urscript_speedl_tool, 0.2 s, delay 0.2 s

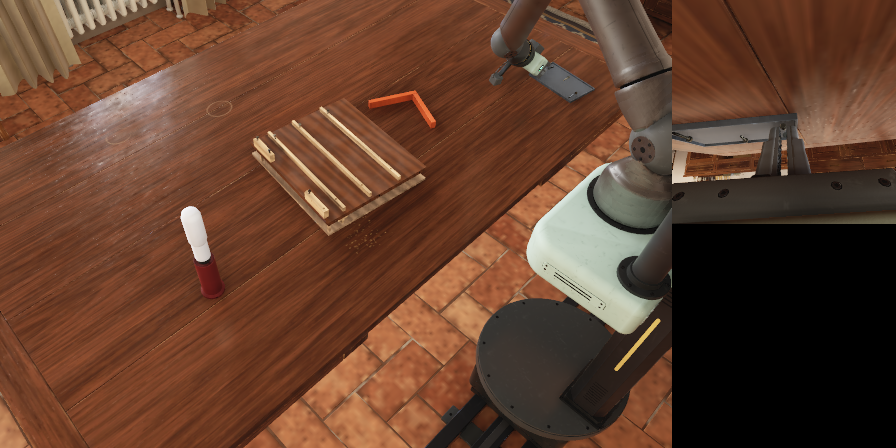R 555 941 1321, 63 65 42, -55 -1 83, 6. Base. Camera 963, 0 77 63, 100 0 0

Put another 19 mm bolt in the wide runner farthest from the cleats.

speedl(in_tool([-0.064, -0.002, -0.051, 0.00, 0.00, 0.00]), a=5)
rq_move(254)
set_base([0.000, 0.000, 0.00])
